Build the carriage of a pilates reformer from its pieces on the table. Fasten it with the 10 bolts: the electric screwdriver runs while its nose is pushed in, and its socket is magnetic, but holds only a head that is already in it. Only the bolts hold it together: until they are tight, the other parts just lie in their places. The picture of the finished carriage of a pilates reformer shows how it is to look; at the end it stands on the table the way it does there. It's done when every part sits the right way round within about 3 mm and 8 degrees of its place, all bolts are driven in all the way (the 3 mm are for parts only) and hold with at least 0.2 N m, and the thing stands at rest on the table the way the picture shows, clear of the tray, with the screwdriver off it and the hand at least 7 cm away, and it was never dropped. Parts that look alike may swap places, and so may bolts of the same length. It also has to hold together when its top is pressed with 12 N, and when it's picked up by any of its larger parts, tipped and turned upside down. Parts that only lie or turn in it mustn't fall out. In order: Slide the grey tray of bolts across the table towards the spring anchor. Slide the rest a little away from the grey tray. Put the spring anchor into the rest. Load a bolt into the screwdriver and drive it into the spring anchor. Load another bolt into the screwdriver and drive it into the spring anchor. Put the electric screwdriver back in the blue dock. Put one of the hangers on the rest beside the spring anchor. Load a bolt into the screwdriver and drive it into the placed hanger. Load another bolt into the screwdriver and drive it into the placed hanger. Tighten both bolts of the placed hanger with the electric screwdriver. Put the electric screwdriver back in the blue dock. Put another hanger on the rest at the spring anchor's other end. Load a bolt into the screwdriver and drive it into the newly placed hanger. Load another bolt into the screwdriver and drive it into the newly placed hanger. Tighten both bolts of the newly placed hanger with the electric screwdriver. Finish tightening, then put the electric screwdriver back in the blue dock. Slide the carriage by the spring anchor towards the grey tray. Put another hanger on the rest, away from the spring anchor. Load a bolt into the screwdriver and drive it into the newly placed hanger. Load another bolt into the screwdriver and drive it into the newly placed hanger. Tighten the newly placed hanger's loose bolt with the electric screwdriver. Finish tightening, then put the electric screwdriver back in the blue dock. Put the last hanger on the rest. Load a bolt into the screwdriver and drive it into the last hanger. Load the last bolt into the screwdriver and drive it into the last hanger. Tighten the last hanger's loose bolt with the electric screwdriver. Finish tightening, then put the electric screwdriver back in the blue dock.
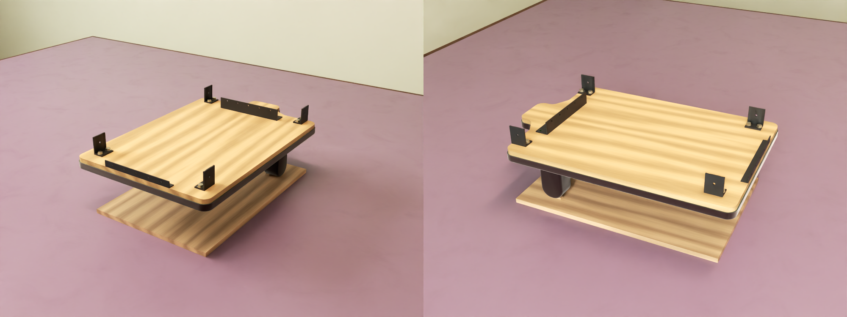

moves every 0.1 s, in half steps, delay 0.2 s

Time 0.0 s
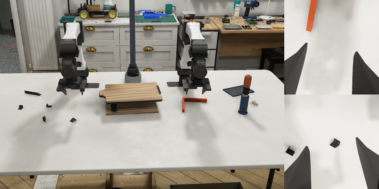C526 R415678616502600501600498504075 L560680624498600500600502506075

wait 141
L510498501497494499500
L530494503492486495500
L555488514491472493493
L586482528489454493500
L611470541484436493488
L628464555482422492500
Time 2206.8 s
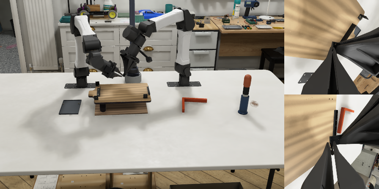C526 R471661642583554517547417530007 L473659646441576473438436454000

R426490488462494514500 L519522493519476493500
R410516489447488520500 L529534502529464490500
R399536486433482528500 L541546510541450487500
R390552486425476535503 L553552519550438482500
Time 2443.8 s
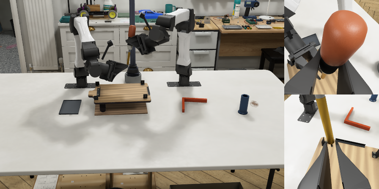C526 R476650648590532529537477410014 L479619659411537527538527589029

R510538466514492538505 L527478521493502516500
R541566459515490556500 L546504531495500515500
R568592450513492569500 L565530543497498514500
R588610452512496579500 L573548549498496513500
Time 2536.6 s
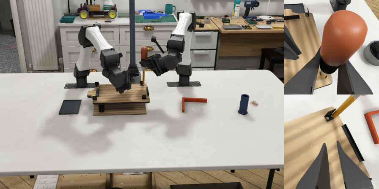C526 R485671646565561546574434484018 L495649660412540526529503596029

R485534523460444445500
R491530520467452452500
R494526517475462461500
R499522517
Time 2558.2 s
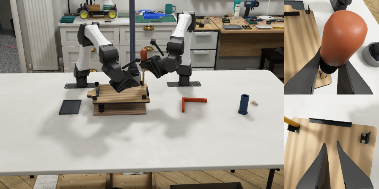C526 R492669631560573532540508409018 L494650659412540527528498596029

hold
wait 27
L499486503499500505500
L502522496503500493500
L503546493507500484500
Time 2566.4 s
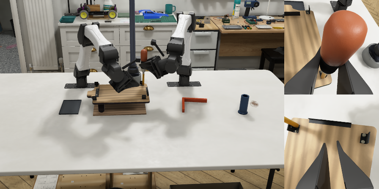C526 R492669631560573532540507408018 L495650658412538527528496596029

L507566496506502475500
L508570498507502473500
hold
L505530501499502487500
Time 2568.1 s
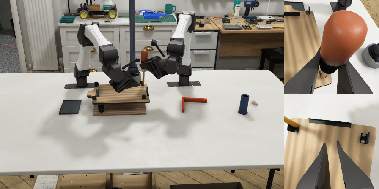C526 R492669631560573532540507408018 L495650658411537527528496596029

hold
hold
hold
hold
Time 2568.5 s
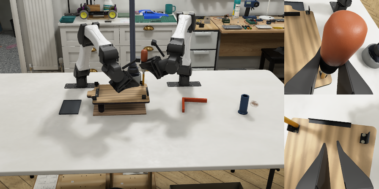C526 R492669631560573532540507408018 L495650658411538527528496596029

hold
L500484504492500502500
L500522500498500489500
L501548497502500480500
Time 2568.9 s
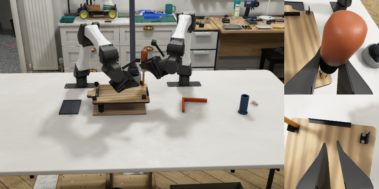C526 R492669631560573532540507408018 L495650658411538527528496596029

L501562497504500475500
L503568498506500471500
hold
L501536502501500483500
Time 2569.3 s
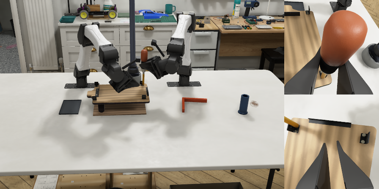C526 R492669631560573532540507408018 L495651658412538527528496596029

L496486505494500501500
L495460508490502511500
L496458509
L496460509490502511500
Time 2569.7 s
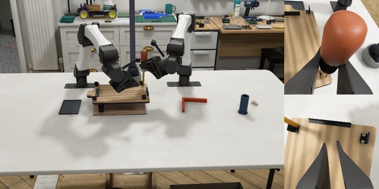C526 R492669631560573532540507408018 L494651658412538527527495596029

L497462507
hold
hold
hold
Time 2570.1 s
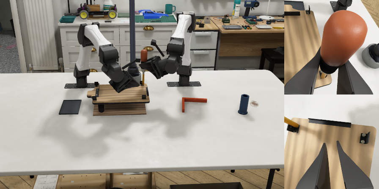C526 R492669631560573532540507408018 L494650658412538527528496596029

hold
hold
hold
hold
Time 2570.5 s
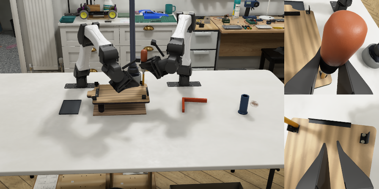C526 R492669631560573532539507408018 L494650658412538527528496596029

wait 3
L497462507490500511500
hold
L497464507
L498492504494500501500
L501532497500500488500
L502554496504500479500
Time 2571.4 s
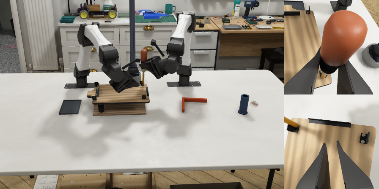C526 R492669631560573532539507408018 L494650658412538527528496596029

L504568495505500474500
L505572497
L505568497505502474500
L504530500500502488500
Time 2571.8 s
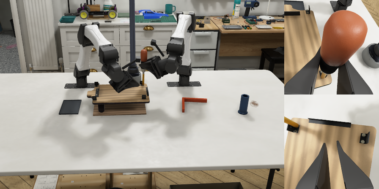C526 R492669631560573532539507408018 L494651658412539527527496596029

L504478502494502506500
L503458505491500512500
L501458506488500512500
L500462507
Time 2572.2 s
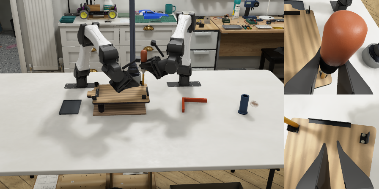C526 R492669631560573532539507408018 L494651658412539527528495596029

hold
hold
hold
hold
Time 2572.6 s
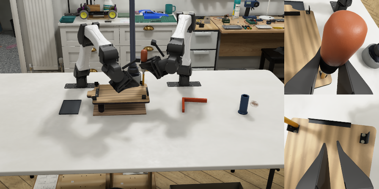C526 R492669631560573532539507408018 L495650658412538527528495596029

hold
hold
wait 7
L501476506491502505500
L502510503497500495500
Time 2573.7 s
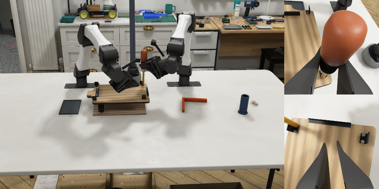C526 R492669631560573532539507408018 L495650658412538527528496596029

L503542501501500483500
L504562500505502476500
L506572499504502472500
L506574499
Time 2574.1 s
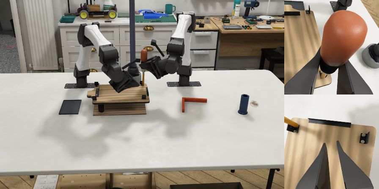C526 R492669631560573532539507408018 L495651658412538527527495596029

L504554500503502477500
L502502503495502496500
L498462508490502511500
L499456510488500512500
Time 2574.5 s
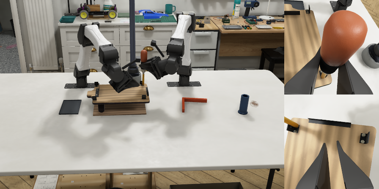C526 R492669631560573532539507408018 L494652658412539527528495596029

L499460510
L498464508490500511500
hold
L500464507
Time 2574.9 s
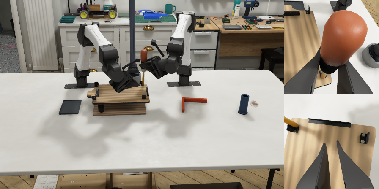C526 R492669631560573532539507408018 L494650658412538527528496596029

hold
hold
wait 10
L499488503495500503500
L501526497501500490500
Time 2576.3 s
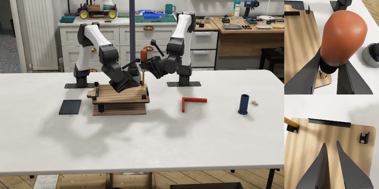C526 R492669631560573532539507408018 L494650658412538527528496596029

L502552496504500479500
L507570496505500474500
L507576496506500471500
L508576498
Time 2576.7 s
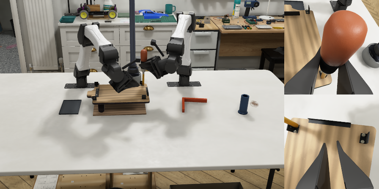C526 R492669631560573532539507408018 L494651658412539527528496596029

L505536501502500485500
L502480508495500503500
L502458511491500512500
L502456511
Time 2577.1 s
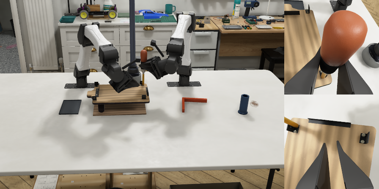C526 R492669631560573532539507408018 L494652658412539527528495596029

L501460509491500512500
L501462509
hold
hold
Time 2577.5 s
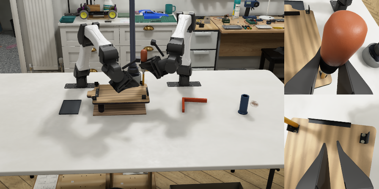C526 R492669631560573532539507408018 L494650658412539527528496596029

hold
hold
hold
hold
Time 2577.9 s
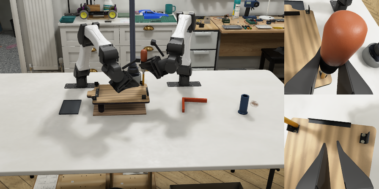C526 R492669631560573532539507408018 L494650658412539527528496596029

hold
hold
hold
hold
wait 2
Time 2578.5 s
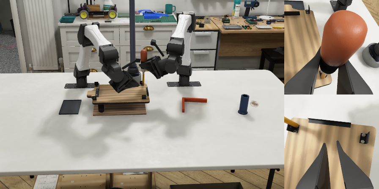C526 R492669631560573532539507408018 L495650658412539527528496596029

L501470509493500509500
L502502503498500497500
L503536498502500485500
L506560499505500476500
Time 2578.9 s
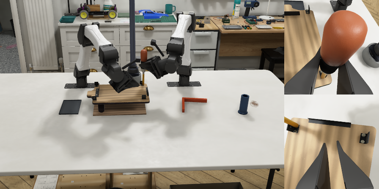C526 R492669631560573532539507408018 L494650658412539527528496596029

L508574498506500471500
L508576498508500470500
L509566499505500474500
L505514504499500491500
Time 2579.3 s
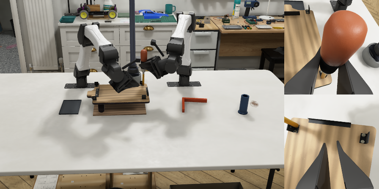C526 R492669631560573532539507408018 L494652658412540527528496596029

L502464508493500509500
L502452511491500512500
L502454511491500512500
hold
